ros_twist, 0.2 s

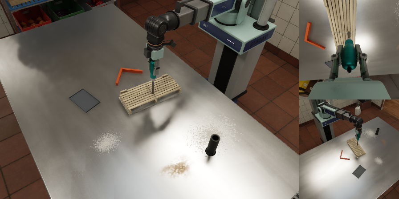R 682 119 211, 4 0 -100, 12 99 1, 34. Base. Camera 1202 821 987, -38 -54 -75, -82 58 0

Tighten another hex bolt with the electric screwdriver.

twist: {linear: {x: 0.000, y: -0.001, z: -0.002}, angular: {x: 0.00, y: 0.00, z: 0.00}}
gripper: {position: 0.024}
cmd_vel: {linear: {x: 0.000, y: 0.000}, angular: {z: 0.00}}
